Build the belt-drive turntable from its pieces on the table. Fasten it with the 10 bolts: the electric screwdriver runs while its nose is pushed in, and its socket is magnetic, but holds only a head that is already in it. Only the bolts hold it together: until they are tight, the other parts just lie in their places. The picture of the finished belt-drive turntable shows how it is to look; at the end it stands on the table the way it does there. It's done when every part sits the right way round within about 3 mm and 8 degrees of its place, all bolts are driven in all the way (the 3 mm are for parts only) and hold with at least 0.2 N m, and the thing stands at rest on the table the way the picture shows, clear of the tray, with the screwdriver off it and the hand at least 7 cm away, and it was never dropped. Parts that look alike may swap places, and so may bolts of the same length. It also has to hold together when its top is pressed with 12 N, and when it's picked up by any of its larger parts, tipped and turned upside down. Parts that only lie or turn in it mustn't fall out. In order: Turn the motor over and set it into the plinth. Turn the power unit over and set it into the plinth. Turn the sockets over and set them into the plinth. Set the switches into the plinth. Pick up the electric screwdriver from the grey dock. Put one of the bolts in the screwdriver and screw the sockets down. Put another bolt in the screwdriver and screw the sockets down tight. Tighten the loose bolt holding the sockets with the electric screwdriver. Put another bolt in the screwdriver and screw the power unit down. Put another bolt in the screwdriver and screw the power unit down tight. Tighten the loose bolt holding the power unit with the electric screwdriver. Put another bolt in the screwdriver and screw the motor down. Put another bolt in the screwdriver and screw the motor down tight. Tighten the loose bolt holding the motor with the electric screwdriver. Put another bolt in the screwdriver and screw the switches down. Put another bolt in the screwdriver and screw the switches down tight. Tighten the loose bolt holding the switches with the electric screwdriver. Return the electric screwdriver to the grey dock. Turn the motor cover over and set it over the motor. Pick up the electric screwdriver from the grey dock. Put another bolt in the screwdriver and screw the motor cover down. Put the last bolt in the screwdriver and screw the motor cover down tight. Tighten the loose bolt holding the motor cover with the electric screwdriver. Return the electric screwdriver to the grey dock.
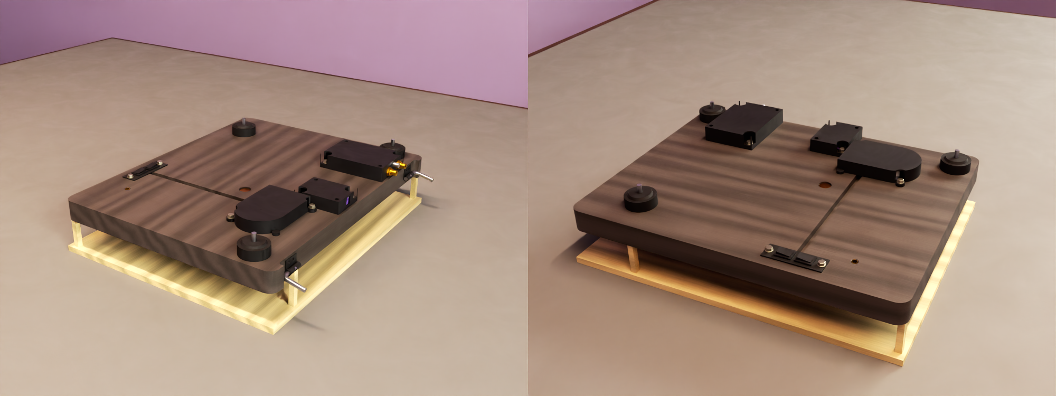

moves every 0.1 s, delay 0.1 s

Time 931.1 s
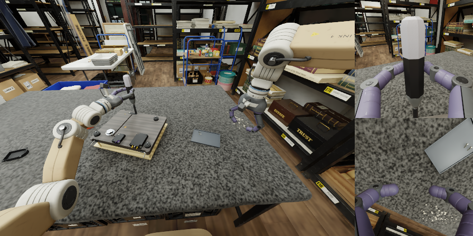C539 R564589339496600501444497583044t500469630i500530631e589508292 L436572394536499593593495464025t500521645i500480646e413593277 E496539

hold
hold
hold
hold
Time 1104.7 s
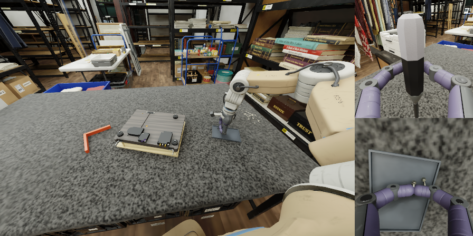C539 R559624369498599513511487599000t500493630i500507631e593533324 L321553288421510560561499579025t500520645i500479646e378591201 E472539

R508498493493499505500
R507501493494500505500
R505503495496500503500
R502503498
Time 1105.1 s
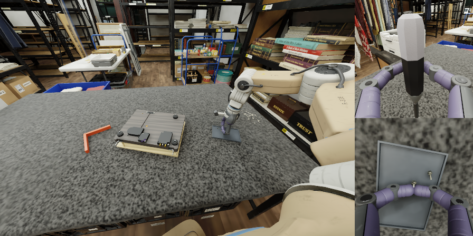C539 R562624366491600505510496599000t500493630i500507631e596534323 L321553288421510561561499579025t500520645i500479646e378591201 E472539

R501502499
hold
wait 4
Rt500501499i500497498
Ri500499500
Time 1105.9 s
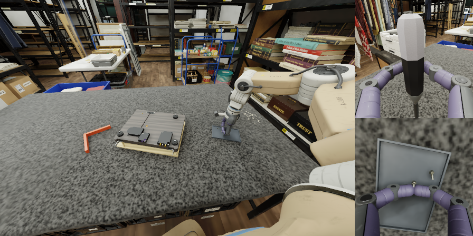C539 R562625366491600504510497599000t500493630i500506631e595535323 L321553288421510560561499579025t500520645i500479646e378591201 E472539

Rt500499500i500501500
Rt500496500i500504500
hold
hold
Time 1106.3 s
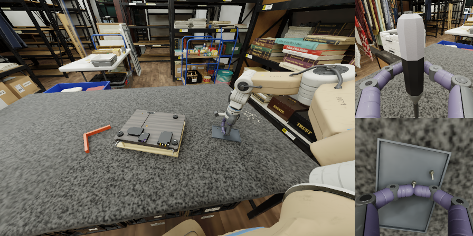C539 R562625366491600504510497599000t500492630i500507630e595535323 L321553288421510560561499579025t500520645i500479646e378591201 E472539

hold
hold
Rt500499501
hold
hold
hold
hold
Rt500499501
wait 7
R500500499
Rt500504500i500495500
R500500499
R500500499t500504500
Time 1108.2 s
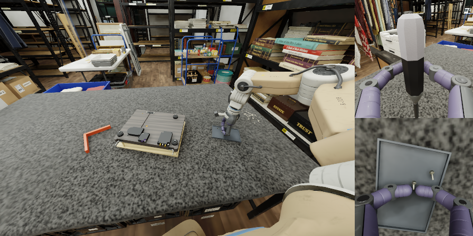C539 R562625366491600504510497599003t500490630i500509630e595535323 L321553288421510560561499579025t500520645i500479646e378591201 E472539

Rt500503501i500497501
Rt500500499i500498499
Rt500500499i500496498
Rt500502498i500495497
Ri500496498
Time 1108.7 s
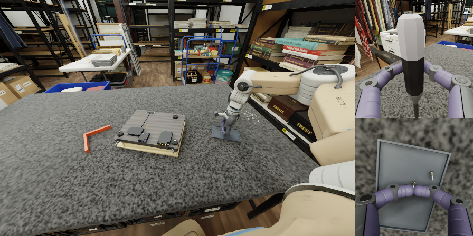C539 R562625366491600504510497599000t500492630i500506630e595535323 L321553288421510560561499579025t500520645i500479646e378591202 E472539

hold
hold
hold
Re502518501
R500499499
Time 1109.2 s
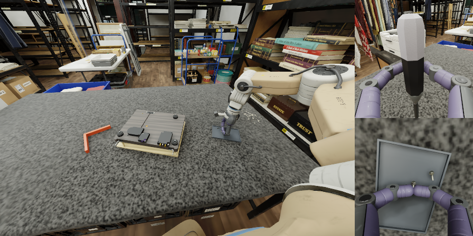C539 R562624366491600504510497599000t500492629i500506630e595534323 L321553288421510560561499579025t500520645i500479646e378591201 E472539

R502495498t500502499
R501491499
R501487498
R500485499
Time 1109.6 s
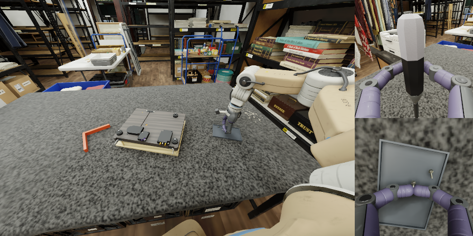C539 R562620366491600504510497599000t500492629i500506630e597536322 L322551288421510560561499579025t500520645i500479646e378591204 E472539

R500490499
hold
hold
hold
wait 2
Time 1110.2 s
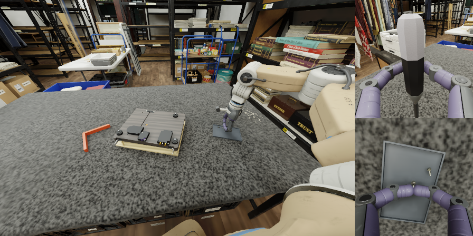C539 R562617366491600504510497599000t500492629i500506630e597535322 L322551288421510560561499579025t500520645i500479646e378591204 E472539

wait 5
R500495499e498505502 L501493498e514509520
R500489499 L501487498e534515544
R501485499 L501484499e542507551
R501487499e498495501 L500485498e538497545
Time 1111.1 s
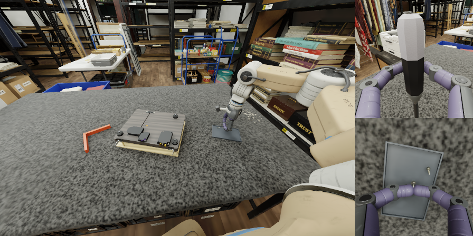C539 R562617366491600504510497599000t500492629i500506630e597537322 L322550288421510561561499579025t500520645i500479646e386598214 E472539

R500493499 Le531495539
L500498498e516498521
R500498499
L499498498
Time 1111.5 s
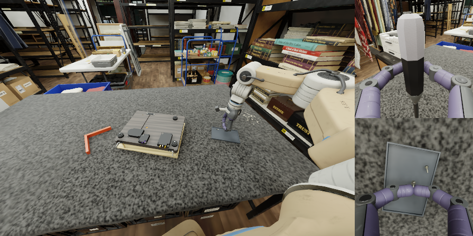C539 R562617367491600504510497599000t500492629i500506630e596539323 L321551288421510561561499579025t500520645i500479646e400599231 E472539

hold
hold
hold
hold
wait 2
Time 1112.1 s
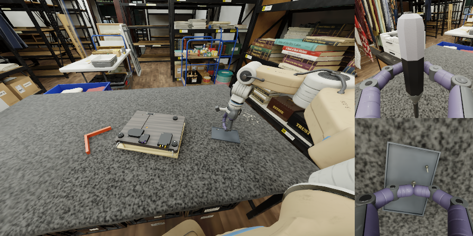C539 R562617367491600504510497599000t500492629i500506630e596539323 L321551289421510560561499579025t500520645i500479646e400599231 E472539

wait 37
R500496499 L502499502
R499491499 L505502507501501499500
R495488499502494500500e496489501 L510505515503502498500
R491489499503486500500e494485502 L515508524505503498500e512503505
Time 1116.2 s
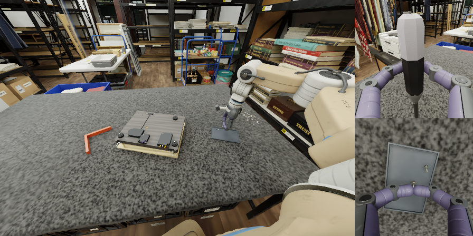C539 R561615367491600504509496600000t500492629i500506630e596538323 L323552291422510561561497579025t500520645i500479646e399600230 E472539

R486489499504478499500e491483502 L518510530506504498500
R482489499506471498500 L520513536507504497500
R478487499507465498500e489488504 L522511538508504496500
R475487498507462498500 L524512538507505496500
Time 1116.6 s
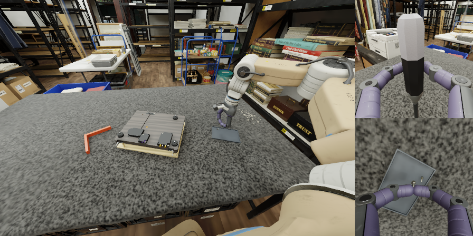C539 R555610367491599509471489595000t500492629i500506630e594531323 L331557306426507566565487575025t500520645i500479646e406601233 E472539

R474487498507461497500 L524512537507505497500
R474487497508461496500 L523513538507505497500
R474486497508461496500 L522511537507505497500
R474487497508461496500e485488503 L522510534507506496500e512499510
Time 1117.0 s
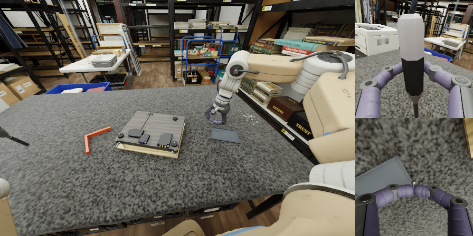C539 R544607367490598514422483561000t500492629i500506630e590528325 L342564324431504572570476568025t500520645i500479646e415602238 E472539

R473487496508460495500 L525508531507509495500
R474488495508461495500 L525505523505511495500
R473488495508461495500 L526501516504513494500
R471489495509461494500 L527498511503515493500
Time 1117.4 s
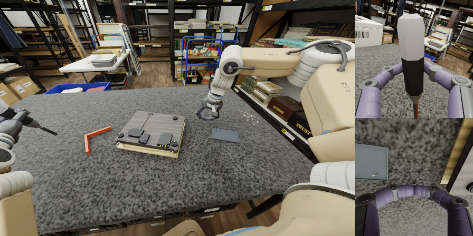C539 R533601367487597519401486503000t500492629i500506630e584522325 L354567337442502581576465555025t500520645i500479646e420601241 E472539

R471489495510461493500e480488502 L525496508503516493500
R472490494510461493500 L524496506502516494500
R472491493510462493500 L523495505502515494500
R472491493510461492500 L524495505502516494500
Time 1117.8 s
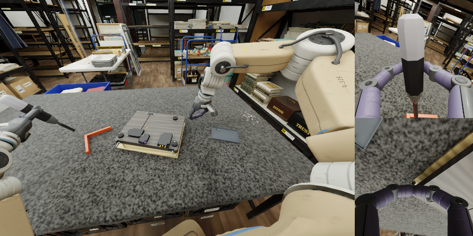C539 R520597366485596525416500445000t500492629i500506630e577518326 L366567341462504592582456536025t500520645i500479646e422601241 E472539

R472491493510461492500 L525496506501517494500
R471492492511462492500e481490499 L526496506501517493500e486491506
R472493491512462492500 L527495506500517493500
R473494491512463491500 L526494506500518493500
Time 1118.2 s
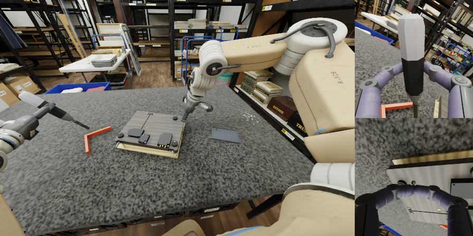C539 R507594365481594530462521410000t500492629i500506630e570514326 L379566345486505599583447514025t500520645i500479646e419599243 E472539

R472495490513462491500 L527494508499519492500
R472496489513463491500 L527495508498518492500
R472496488514462491500 L529494507498518493500
R473497487514463491500e482494497 L529494507497519493500
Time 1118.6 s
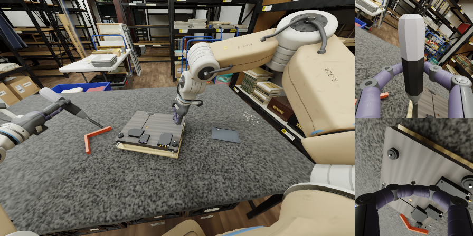C539 R495592362477591534513538408000t500492629i500506630e563511326 L391565348510506599579438496025t500520645i500478646e413593247 E472539

R474497487515464491500 L528494508497518493500
R473497487515463490500 L527494508497517493500
R473499486515464490500 L526496506498516494500
R472499486516464491500 L524498504498514494500
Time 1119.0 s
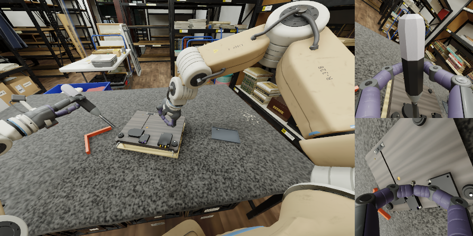C539 R480591356469587539569549447000t500492629i500506630e555508324 L406563352540507591566429476025t500520645i500478646e407583252 E472539

R473500485517464491500e482498496 L519501501499509496500i500544472
R474500484518464491500 L514504497
R475500484519465491500 L508504495
R475501483519465491500 Li500544473
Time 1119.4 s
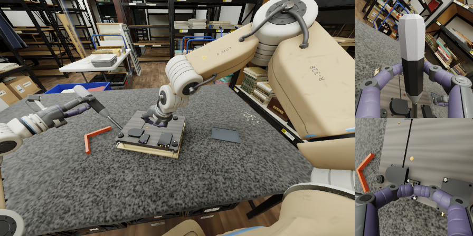C539 R469591350460582541589545497000t500492629i500506630e547507322 L414564353550506586560426470025t500520645i500479646e406580254 E472539

R475502483519465492500
R474502483520465492500
R475502482521466492500
R476502482521467492500e486509500
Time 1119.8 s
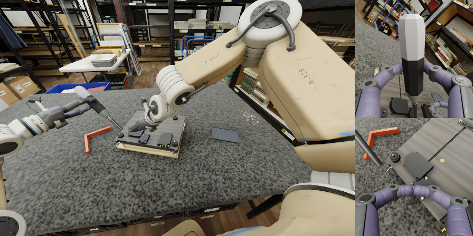C539 R455593341448575540577520561000t500492629i500506630e540507321 L414565352550506586560426470025t500520645i500479646e406581254 E472539

R477504486518472494500
R478507491513478496500
R482507497508486497500
R486507502504495499500
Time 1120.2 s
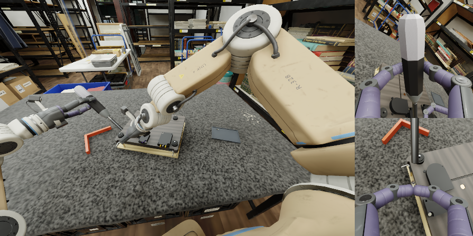C539 R444596336440572536548496588000t500492629i500506630e534510320 L414565352550506586560426470025t500520645i500479646e406581254 E472539

R492505503
R498501501500500501500
hold
hold
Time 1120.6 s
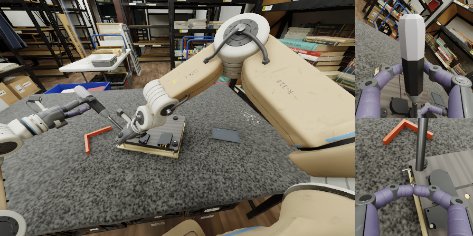C539 R441598337440571536546494588000t500492629i500506630e530513320 L414565352550506586560426470025t500520645i500479646e407581254 E472539

hold
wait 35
R501498502
R500498504e502506504
hold
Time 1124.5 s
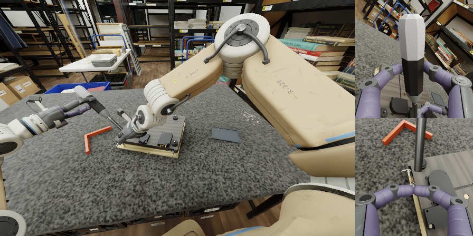C539 R441598338439571536546494588000t500492629i500506630e530513320 L414565352550506586560426470025t500520645i500479646e407581254 E472539

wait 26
Li500544472
hold
hold
hold
hold
hold
hold
hold
hold
hold
hold
hold
R501498500
R501497501
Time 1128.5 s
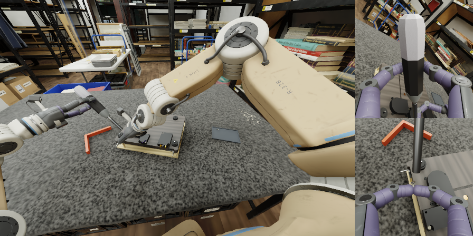C539 R441598338439571536546494588000t500492629i500506630e531514321 L414565352550506586560426470025t500520645i500479646e407581254 E472539

R500496501
R498495501
R498495502
R499494502
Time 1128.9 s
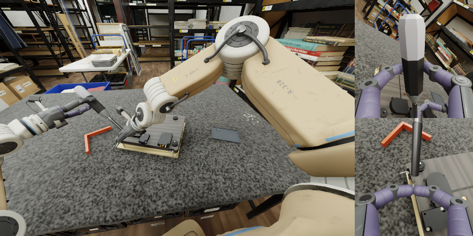C539 R440596339440571536546494588000t500492629i500506630e531514321 L414565352550506586560426470025t500520645i500479646e407581254 E472539

R499495500
hold
R500498500
hold
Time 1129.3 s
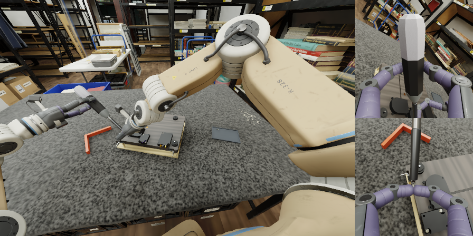C539 R440595340440571536546494588000t500492629i500506630e531513321 L414565352550506586560426470025t500520645i500479646e407581254 E472539

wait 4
Rt500503499i500495498
Rt500506497i500491495
Rt500507496i500489493
Rt500507495
Ri500488492
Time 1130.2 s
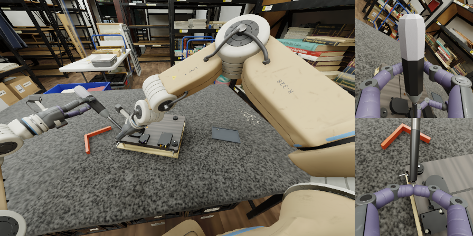C539 R439595340439571536546494588000t500493630i500506631e531513321 L414565352550506586560426470025t500520645i500479646e407581254 E472539

hold
Ri500489493
Rt500504497i500493495
Rt500502498i500495497
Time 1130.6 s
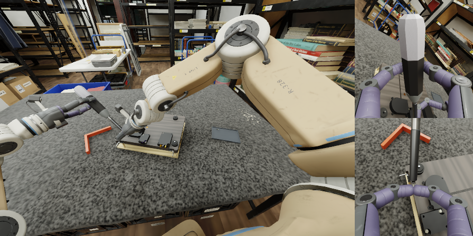C539 R439595340440571536546494588000t500493630i500505630e531513321 L414565352550506586560426470025t500520645i500479646e407581254 E472539

R501498499501500499500
R501498498502502499500
R501498498503504499500t500503499
R500498498505505498500
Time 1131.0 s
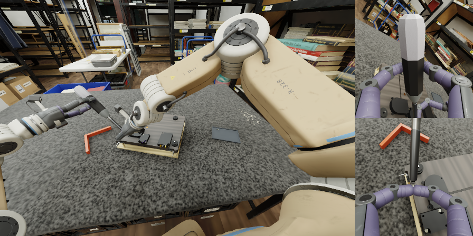C539 R440595340441571539548492587000t500492629i500505630e530513320 L414565352550506586560426470025t500520645i500479646e406581254 E472539

R500498499507507497500
R500498499507508496500i500496497
R500498499507508496500
R500498498508508497500
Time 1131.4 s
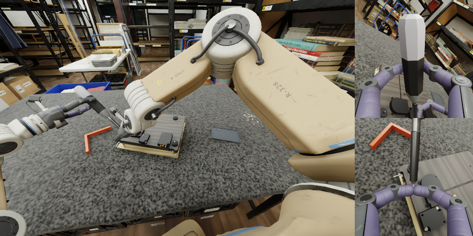C539 R439595340448570549555483582000t500493630i500505631e522512315 L414565352550506586560426470025t500520645i500479646e407581254 E472539

R500498498508508497500e479509489
R500498499506506498500
R501499500503504499500
R501498499500500500500
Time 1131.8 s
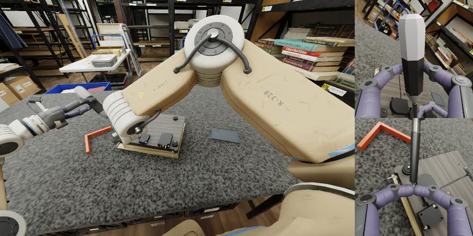C539 R439596341457566562563473573000t500493630i500505630e514514310 L414566352550506586560426470025t500520645i500479646e407581254 E472539

R501498499498497501500
R501498500497496502500
R501498500496496502500
R502498500495495502500
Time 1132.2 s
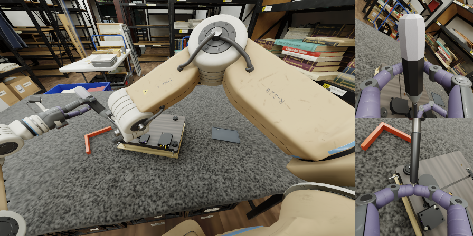C539 R439596341454567558560476576000t500493630i500505630e516514311 L414565352550506586560426470025t500520645i500479646e407581254 E472539

R502498500495494502500i500495497
R502498500495495502500
R501499499495495502500
R501499499495495503500
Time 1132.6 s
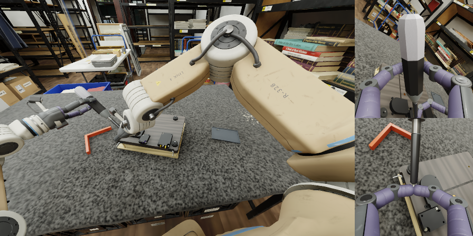C539 R439595341448570549555483582000t500493630i500505631e522514316 L414566352550506586560426470025t500520645i500479646e407581254 E472539

R502498500495495503500
R502498500495495502500
R501498499495494502500
R501499499495494502500
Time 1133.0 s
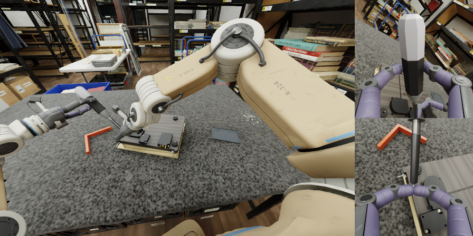C539 R439595340442571540549491587000t500493630i500505630e528515320 L414566352550506586560426470025t500520645i500479646e407581254 E472539

R501499500495495502500
R501498500495495503500
R501498500495495503500
R502498500495495502500
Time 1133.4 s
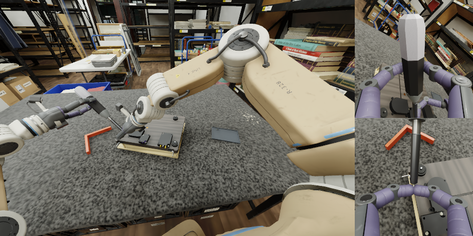C539 R439595340437571530542499591000t500493630i500505630e534517323 L414566352550506586560426470025t500520645i500479646e407581254 E472539

R502498500496495502500
R501499499496495503500
R501499499495495503500t500503498
R501498500495495502500i500494496
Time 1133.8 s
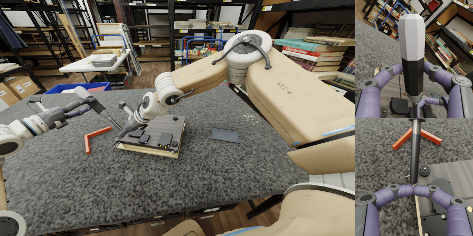C539 R439595340432571520535507594000t500493630i500505631e538519326 L414566352550506586560426470025t500520645i500479646e406581254 E472539

R501498500496495502500t500504497i500493495
R501499499497496502500i500492495
R501499499498498501500t500505497
R501498499499499500500i500493496
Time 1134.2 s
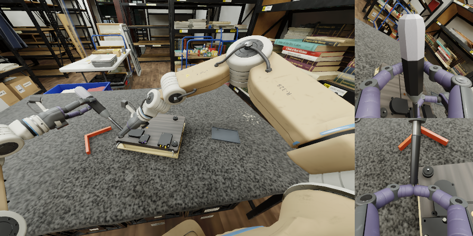C539 R439595340429570512528513595000t500493630i500505630e541522328 L414566352550506586560426470025t500520645i500479646e406581254 E472539

Rt500503498i500495497
hold
R501499499
hold
R501500499t500502499i500496498
Rt500501499i500499499
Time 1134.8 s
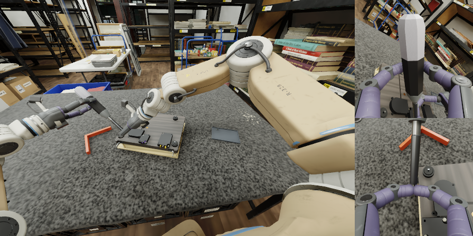C539 R439595340429570511528514595000t500493630i500505630e541522328 L414566352550506586560426470025t500520645i500479646e407581254 E472539

Rt500499500i500501500
Rt500497500i500503500
R500498499t500496500i500504500
Ri500504500
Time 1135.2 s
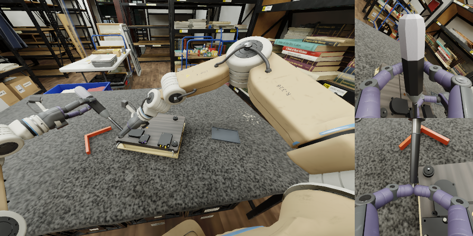C539 R439595340429570511528514595000t500491630i500507631e541522328 L414565352550506586560426470025t500520645i500479646e406581254 E472539

Ri500503500
hold
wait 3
R501499499
R502500498
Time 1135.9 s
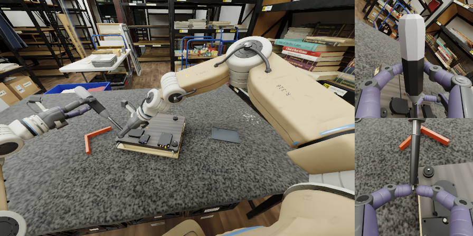C539 R439595340429570511528514595005t500489630i500511631e541522328 L414565352550506586560426470025t500520645i500479646e406581254 E472539

hold
R502500499
R503500498
R504501497
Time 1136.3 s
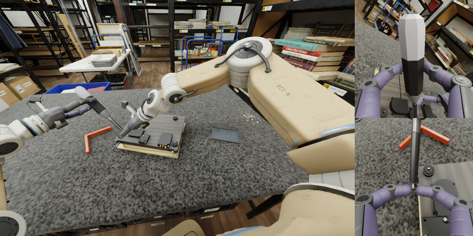C539 R439596340429570511528514595005t500489630i500511631e541522328 L414566352550506586560426470025t500520645i500479646e406581254 E472539

R504502497
R504503496
R504504496
R504503496
